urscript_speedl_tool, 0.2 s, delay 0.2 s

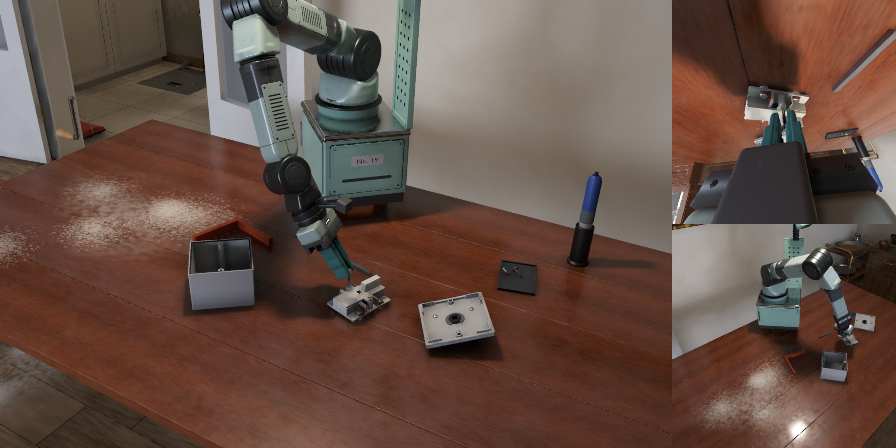R 21 752 1152, 49 86 -15, 31 -1 95, 11. Camera 820, 0 49 87, 100 -1 0

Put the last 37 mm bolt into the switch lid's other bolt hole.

speedl(in_tool([0.008, -0.004, 0.004, 0.00, 0.00, 0.00]), a=5)
rq_move(255)
